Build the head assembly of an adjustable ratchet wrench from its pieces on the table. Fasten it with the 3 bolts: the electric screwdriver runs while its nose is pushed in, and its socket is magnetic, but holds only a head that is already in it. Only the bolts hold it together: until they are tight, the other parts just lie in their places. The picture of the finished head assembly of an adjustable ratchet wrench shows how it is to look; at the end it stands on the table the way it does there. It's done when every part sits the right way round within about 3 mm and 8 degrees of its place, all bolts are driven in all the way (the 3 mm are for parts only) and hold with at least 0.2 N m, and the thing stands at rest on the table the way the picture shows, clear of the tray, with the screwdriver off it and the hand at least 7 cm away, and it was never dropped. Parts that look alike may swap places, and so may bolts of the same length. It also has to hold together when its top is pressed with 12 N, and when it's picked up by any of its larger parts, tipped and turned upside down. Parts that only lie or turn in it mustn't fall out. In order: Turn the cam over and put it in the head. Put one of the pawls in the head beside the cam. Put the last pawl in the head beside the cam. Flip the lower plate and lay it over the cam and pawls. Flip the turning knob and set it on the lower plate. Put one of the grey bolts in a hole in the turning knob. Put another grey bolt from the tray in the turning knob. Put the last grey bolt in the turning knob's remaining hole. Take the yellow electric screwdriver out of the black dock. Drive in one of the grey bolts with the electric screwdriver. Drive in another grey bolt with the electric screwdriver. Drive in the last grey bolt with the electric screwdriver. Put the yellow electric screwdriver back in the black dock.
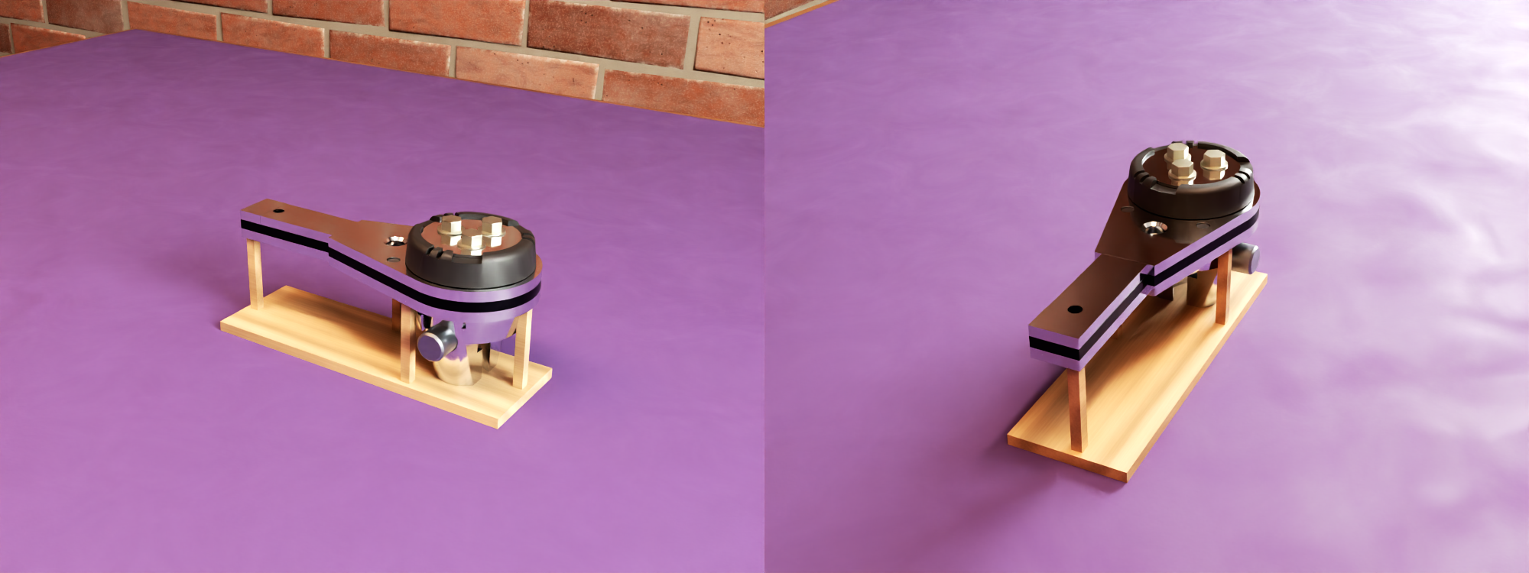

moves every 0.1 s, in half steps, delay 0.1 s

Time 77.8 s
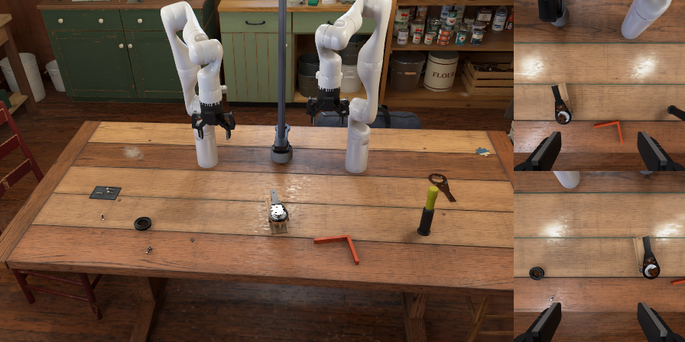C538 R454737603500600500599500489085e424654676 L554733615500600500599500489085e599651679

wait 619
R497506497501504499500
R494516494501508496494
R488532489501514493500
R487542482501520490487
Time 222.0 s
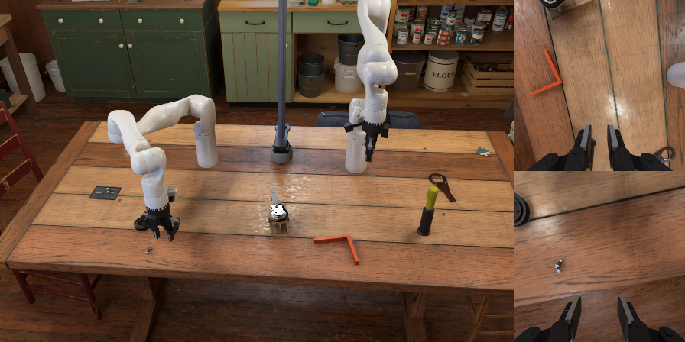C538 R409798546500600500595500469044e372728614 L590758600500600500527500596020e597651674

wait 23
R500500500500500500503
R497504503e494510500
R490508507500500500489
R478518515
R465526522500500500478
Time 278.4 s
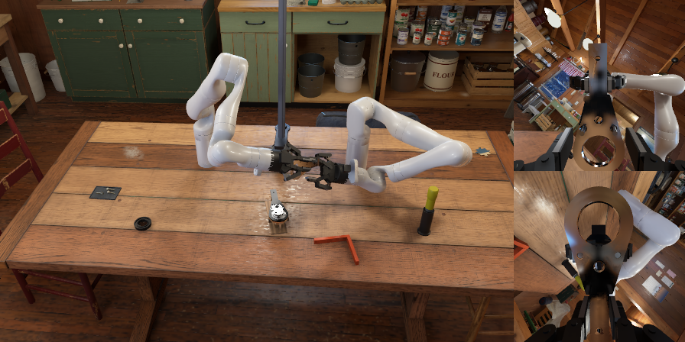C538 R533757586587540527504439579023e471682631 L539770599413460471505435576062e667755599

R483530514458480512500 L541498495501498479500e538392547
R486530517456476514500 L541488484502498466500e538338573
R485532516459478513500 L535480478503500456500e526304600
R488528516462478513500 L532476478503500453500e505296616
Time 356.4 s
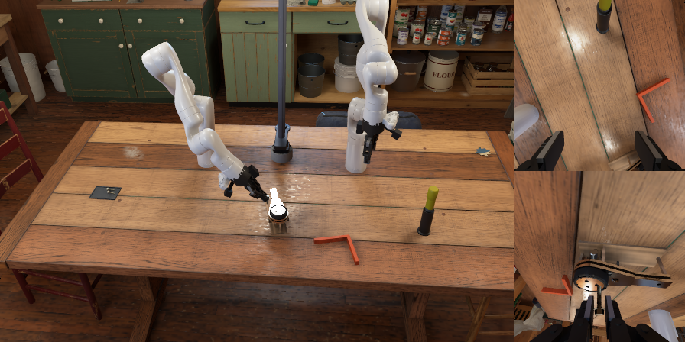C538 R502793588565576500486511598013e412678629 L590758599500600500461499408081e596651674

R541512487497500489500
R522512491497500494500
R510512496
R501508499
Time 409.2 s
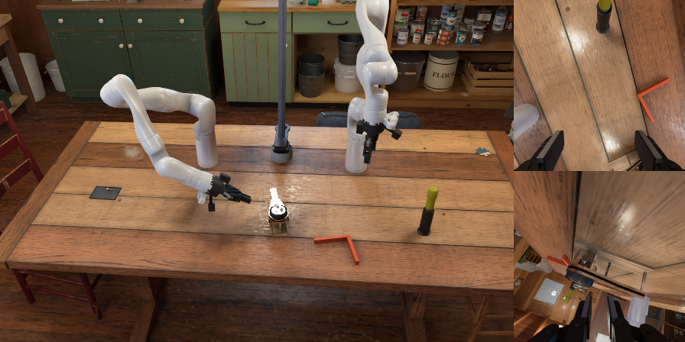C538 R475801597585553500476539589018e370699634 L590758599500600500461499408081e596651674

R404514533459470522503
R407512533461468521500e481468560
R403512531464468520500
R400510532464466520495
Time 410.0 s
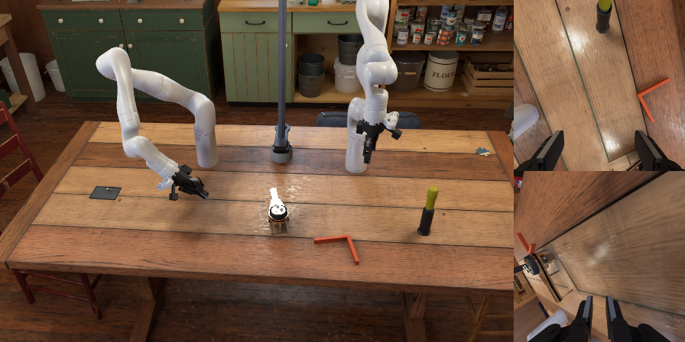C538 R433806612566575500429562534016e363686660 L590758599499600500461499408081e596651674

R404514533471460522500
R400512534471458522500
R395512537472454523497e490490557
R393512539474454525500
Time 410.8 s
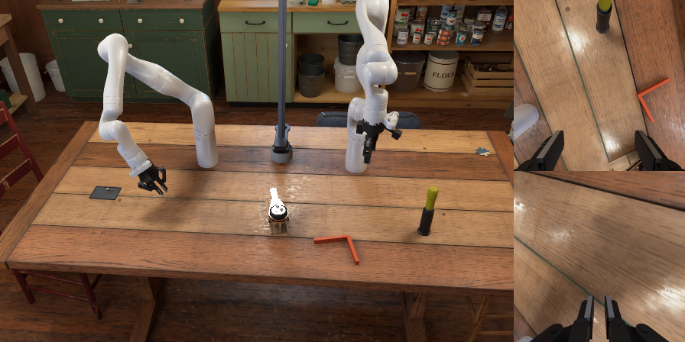C538 R387811629538593500417534455013e359683683 L590758599499600500461499408081e596651674

R406506537482454522500
R406506537485454521503
R406510534488452521497
R404512533489452520500e487514537
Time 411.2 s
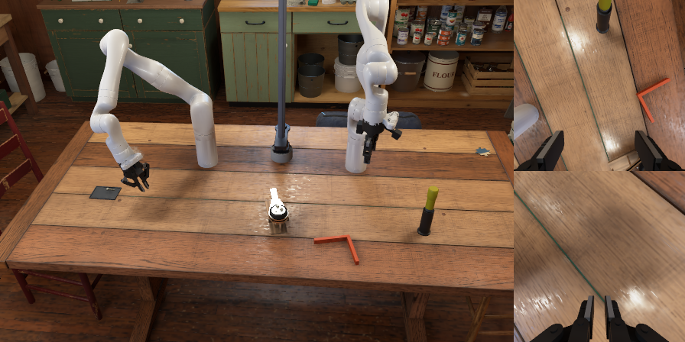C538 R366813636523597500435516426016e358683693 L590758599500600500461499408081e596651674

R402510533492452520500
R402508536493452521500
R405510539493450521500
R413512538495454520500
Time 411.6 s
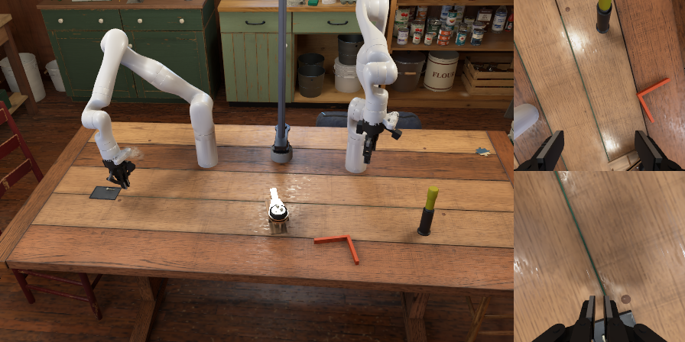C538 R347815643511599500461504408010e355686701 L590758599500600500461499408081e596651674

R424514530497460517500
R442516522499470513500e489516520
R461518518499480510500
R479514510500488506500
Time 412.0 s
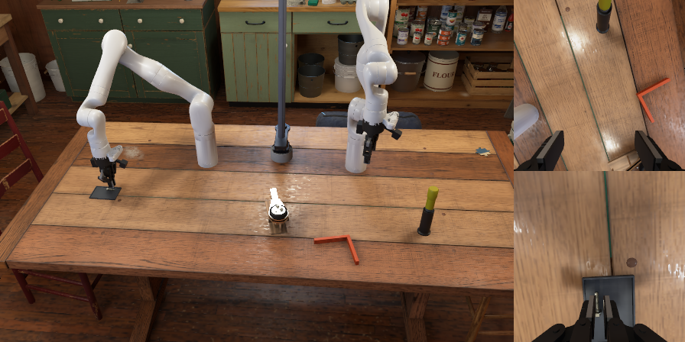C538 R334818648501600499483500401010e352689707 L590758599500600500461499408081e596651674

R493510504
R499506501500500503500
hold
R500500500
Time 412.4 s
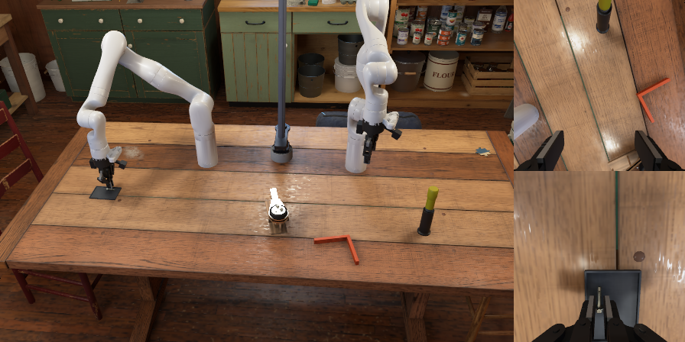C538 R333820649500600500485500401010e352690707 L590758599500600500461499408081e596651674

hold
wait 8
R500502500
R500506500
R500508500
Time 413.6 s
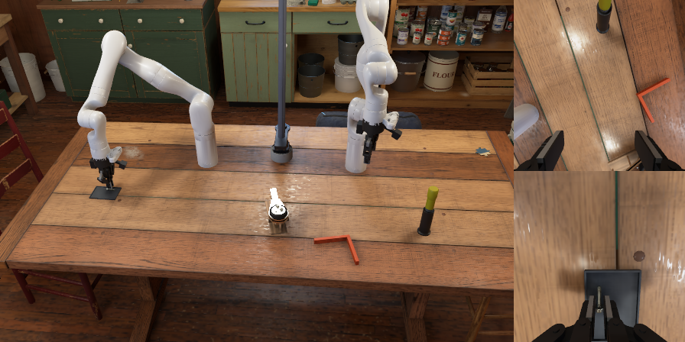C538 R333820649499600500485500401010e352690706 L590758599500600500461499408081e596651674

R500510500
R500510500
R500512500
R500510500
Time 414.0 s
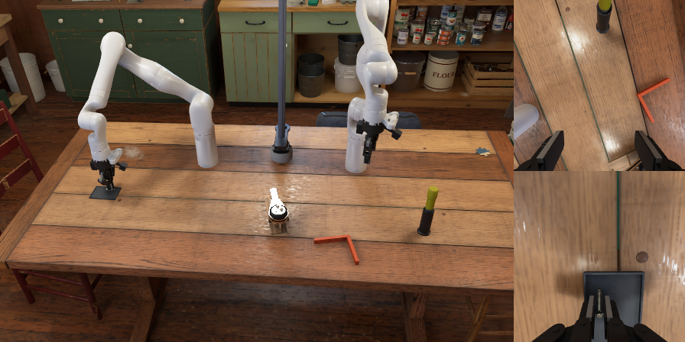C538 R333823649500600500485500401010e351691706 L590758599500600500461499408081e596651674

hold
R500502500
R499500496
R498500493
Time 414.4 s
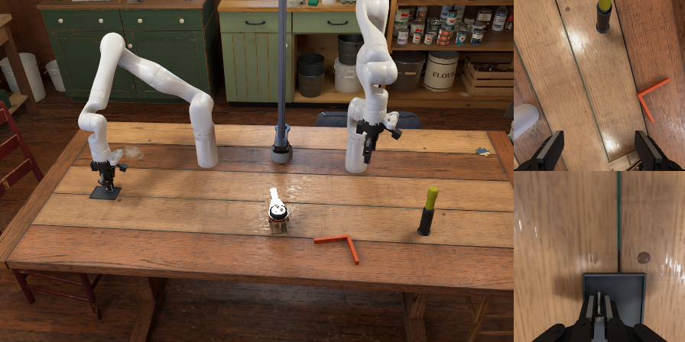C538 R333824649500600500485500401010e350692705 L590758599500600500461499408081e596651674

R498500490
R498500490
R498500490
R498500493
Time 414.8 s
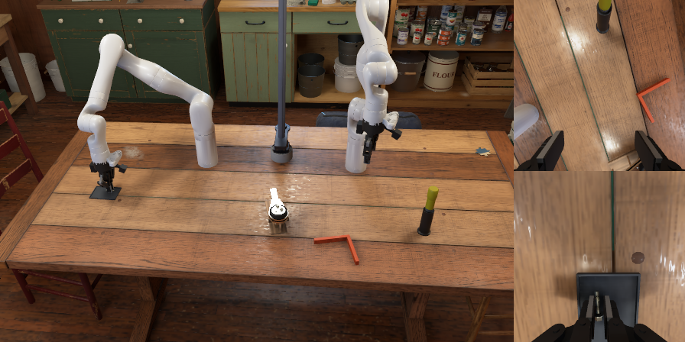C538 R332823647500600500485500401010e350692704 L590758599500600500461499408081e596651674

hold
R501496499
R501490499
R500486500
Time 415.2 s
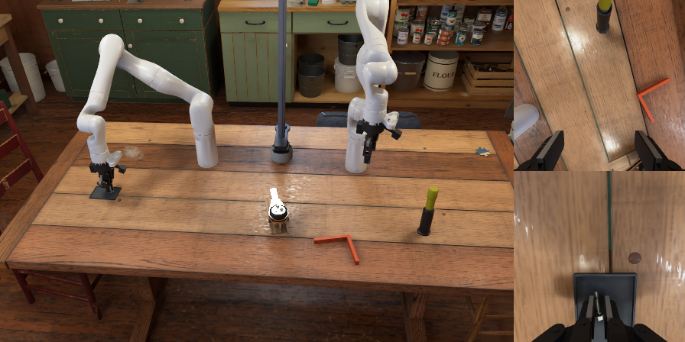C538 R333822646499600500485500401010e350691703 L590758599500600500461499408081e596651674

R499488501
R497490500
R499492499
R500494500
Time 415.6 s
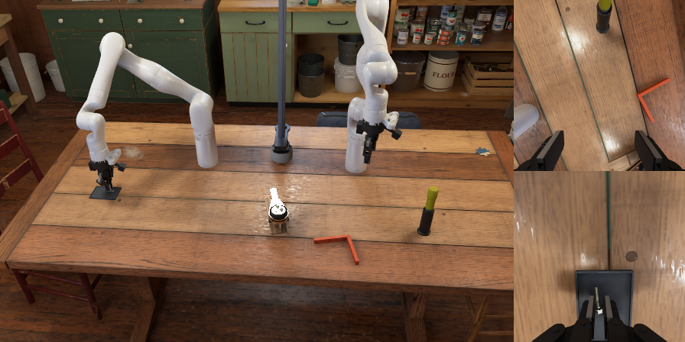C538 R332820646499600500485500401010e351690704 L590758599500600500461499408081e596651674

hold
hold
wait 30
R500500500501500499500
R499496501501498496500
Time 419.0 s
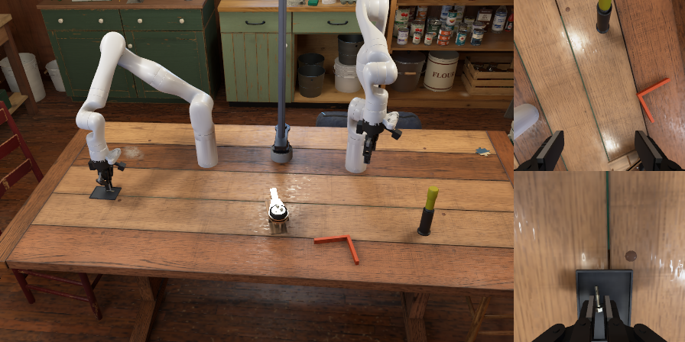C538 R332820646500600500485500401010e351690704 L590758599500600500461499408081e596651674

R496494499500494492506
R487492502498492484500
R486494503498490479510
R487498504497488477500
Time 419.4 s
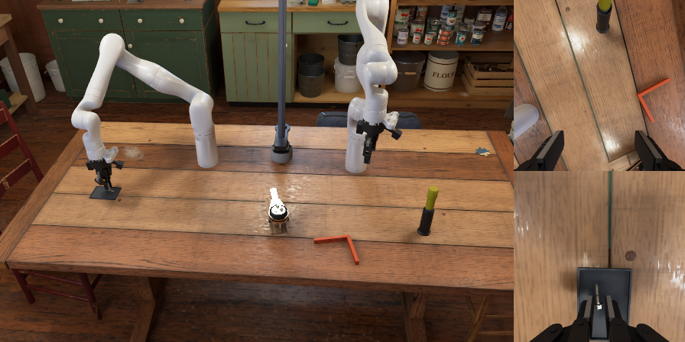C538 R330818647510599500491501400019e347696708 L590758599500600500461499408081e596651674

R489502503497490480500
R492504503498494487500
R496504501500496494500
hold
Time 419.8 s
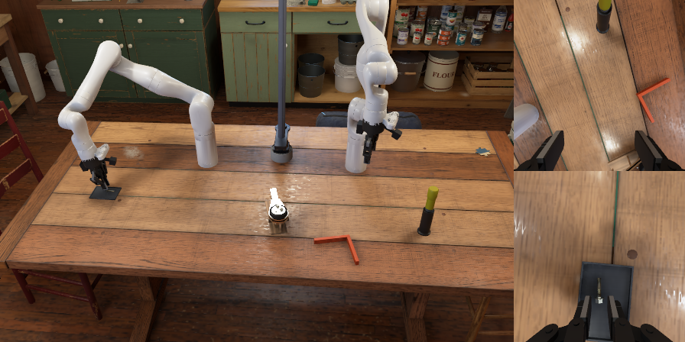C538 R329819647520598499496499400020e343703709 L590758599500600500461499408081e596651674

R499502499
hold
hold
hold
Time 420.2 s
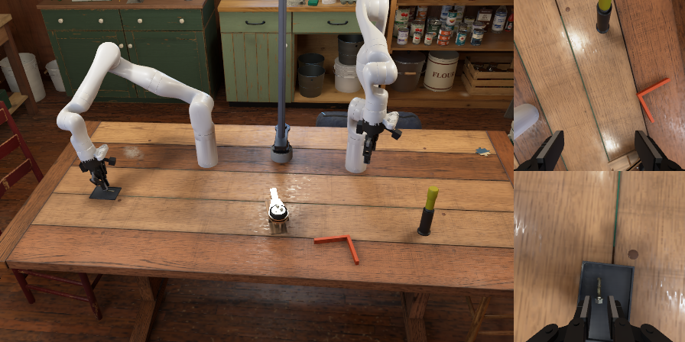C538 R329819647520598499497500400020e343703709 L590758599500600500461499408081e596651674

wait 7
R500502500
R500506500
R501512501e493512504
R501518501500502500500
R501520501
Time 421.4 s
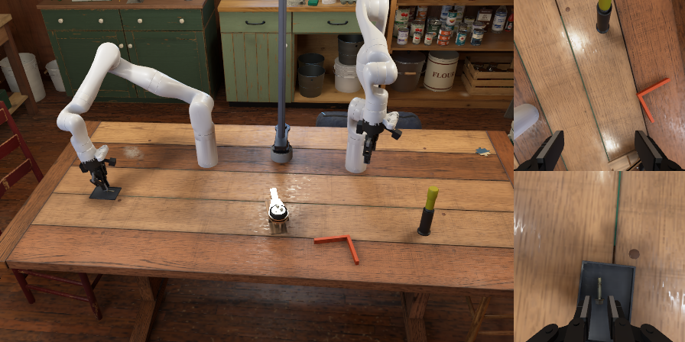C538 R329821647520598499497500400020e342705710 L590758599500600500461499408081e596651674

R500514500
R500508500
R500504500
R500504500
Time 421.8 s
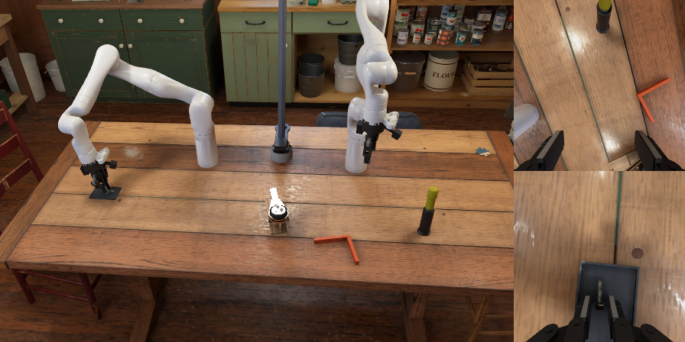C538 R329824647520598499496500400020e341706709 L590758599500600500461499408081e596651674

hold
hold
R500500500500500500487
hold
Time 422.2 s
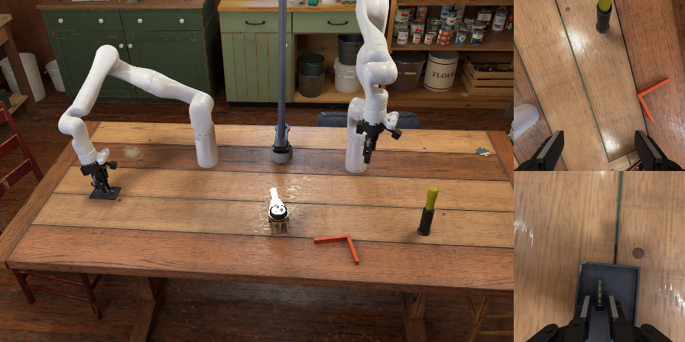C538 R329824647520598499496500400020e341706709 L590758599500600500461499408081e596651674

hold
hold
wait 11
R500496500
R500490500
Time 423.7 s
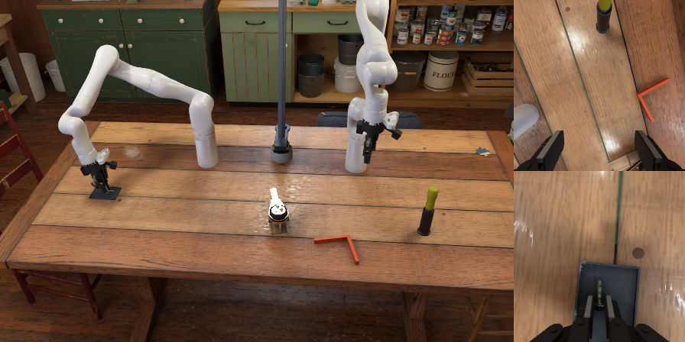C538 R329824647520598499496500400013e341706709 L590758599500600500461499408081e596651674

R507480496501504499500
R518476493503510497500
R538472484506516494500
R556474479510524490500
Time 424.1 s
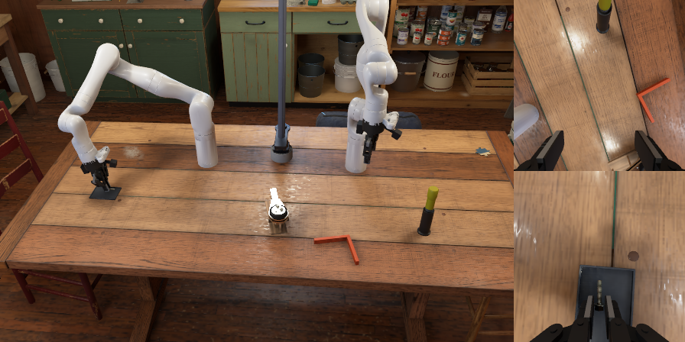C538 R331820646521598499491501400013e343702708 L590758599500600500461499408081e596651674

R573476473512532487500
R586482472514536486500
R596486467515538484500
R596486467518540484500e508484460
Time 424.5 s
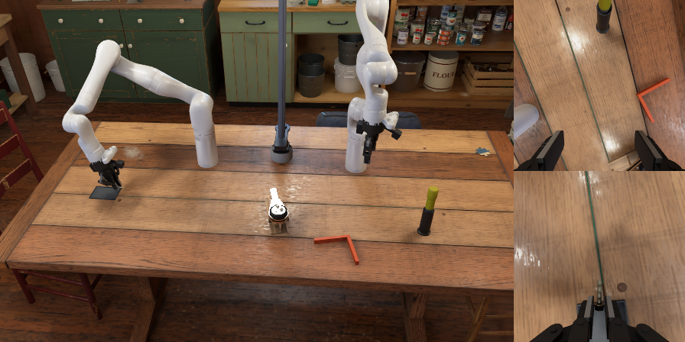C538 R348815640530595502468513406013e347696699 L590758599500600500461499408081e596651674

R594486466518540484500
R594486463518538484500
R594488463520538485500
R593488464522538485500
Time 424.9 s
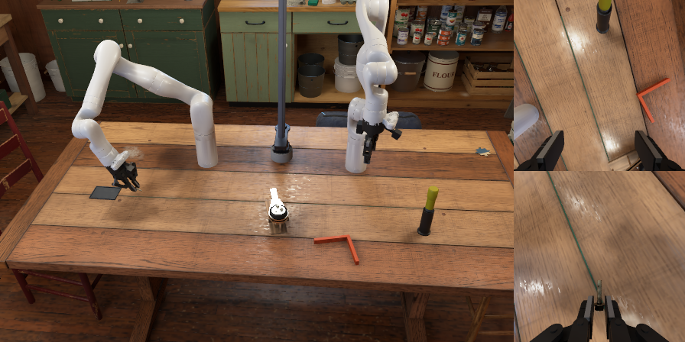C538 R369812633542591505445530422013e349693689 L590758599500600500461499408081e596651674

R596486464524538487500
R597484463524538487500
R596484464524536487500
R594486466527534487500
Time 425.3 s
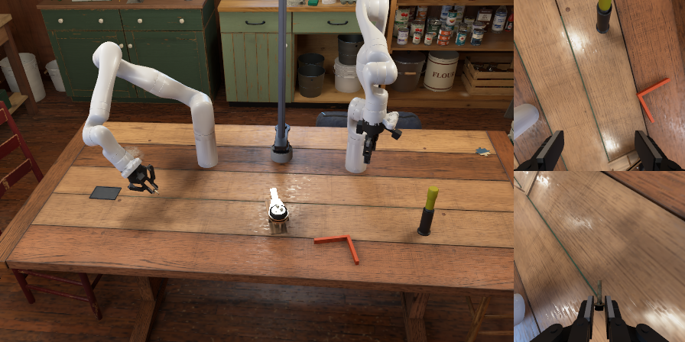C538 R390809625552585508429548448013e353690677 L590758599500600500461499408081e596651674

R596486467528534488500
R597486469528534488500e516500449
R596486467528534488500
R596486464529532487500
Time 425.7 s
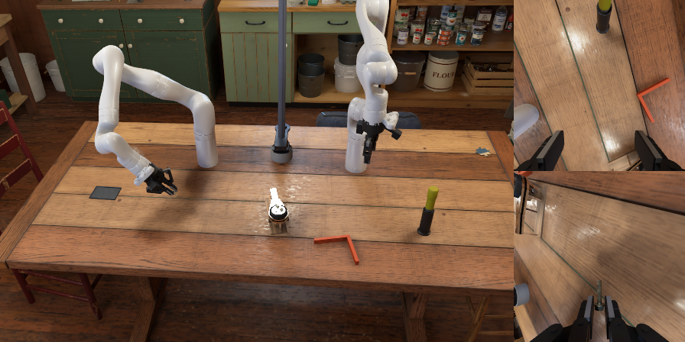C538 R411806618561578511424562479013e357690665 L590758599500600500461499408081e596651674

R598486464531532488500
R596488464532532490500
R597486466532530490500
R596486467534528488500
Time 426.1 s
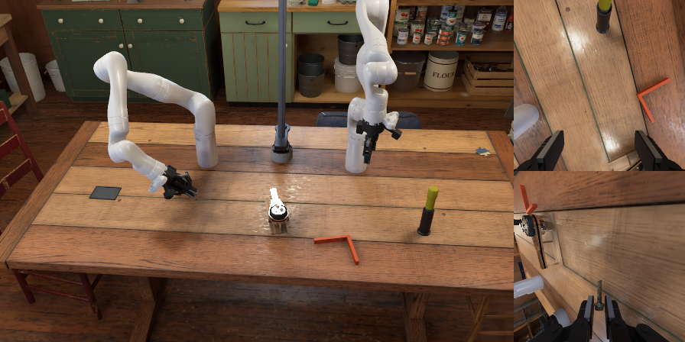C538 R432803611570570514428569512013e363691651 L590758599500600500461499408081e596651674

R596486467535528489500
R597486466535528489500e524518446
R597484466535526489500
R596482464537526491500
